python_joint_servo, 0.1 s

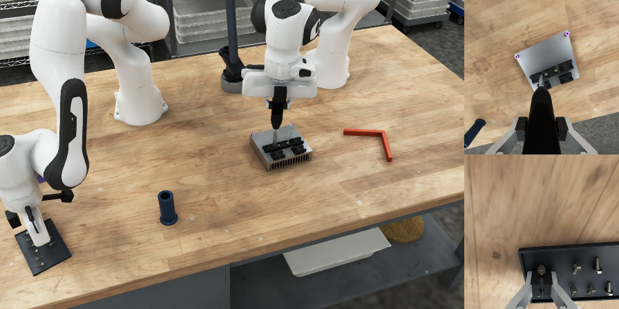R joints -14 36 -21 124 31 24 16, 490 -696 17, 0 0 -100, 97 26 0, 3. L joints 21 5 25 134 -3 43 28, 413 -7 205, -1 1 -100, 34 94 0, 34. Camera 1307 -427 917, -70 22 -68, 30 95 0
right.servo_j([-0.240, 0.630, -0.369, 2.170, 0.538, 0.427, 0.272])
right.gripper.move(0.003)
left.servo_j([0.361, 0.081, 0.443, 2.336, -0.048, 0.743, 0.489])
left.gripper.move(0.034)

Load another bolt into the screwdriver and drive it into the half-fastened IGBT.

right.servo_j([-0.229, 0.610, -0.384, 2.177, 0.525, 0.441, 0.282])
right.gripper.move(0.005)
left.servo_j([0.361, 0.089, 0.442, 2.346, -0.052, 0.721, 0.491])
left.gripper.move(0.000)
